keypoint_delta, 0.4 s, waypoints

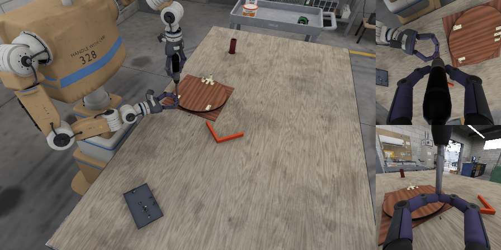R -40 695 858, 88 -1 47, 47 0 -88, 0, tips 0 -7 130, 0 6 130. L -44 559 855, 3 100 0, 65 -2 76, 24, tips 0 19 146, 0 -21 146. Base. Camera 824, 1 71 70, 100 -1 0

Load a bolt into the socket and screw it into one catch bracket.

R506502490489500516491500517t500506497i500487490 L501499499490501489509501511t500476489i500536482
